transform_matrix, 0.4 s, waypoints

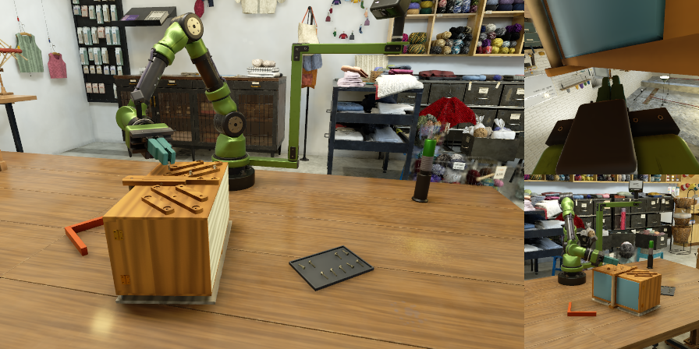R 426 -6 214, 61 75 -25, -78 62 -4, 6. Camera 1021 324 400, -93 -19 -33, -21 98 1
matrix: -0.125 -0.782 0.611 0.426 -0.217 0.623 0.752 -0.006 -0.968 -0.039 -0.247 0.214; gripper: 0.006

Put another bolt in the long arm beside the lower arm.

matrix: -0.127 -0.783 0.609 0.426 -0.218 0.621 0.753 -0.006 -0.968 -0.038 -0.249 0.210; gripper: 0.000
